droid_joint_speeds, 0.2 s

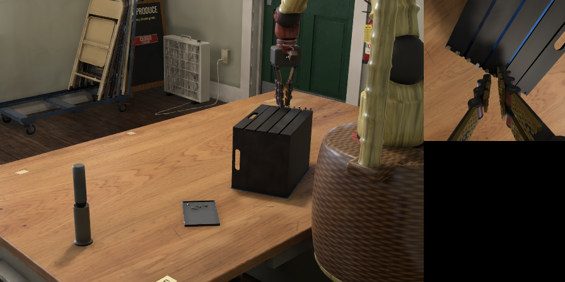R joints 25 21 34 83 0 41 7, 571 -257 223, -1 0 -100, 53 85 -1, 12. Torso joints 311. Base. Camera -644 1264 778, 67 -66 -34, -70 -72 1

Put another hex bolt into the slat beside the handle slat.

[-0.03, -0.13, -0.03, 0.08, 0.00, 0.09, -0.08, 0.91, 0.000, 0.000, 0.000, 0.00]
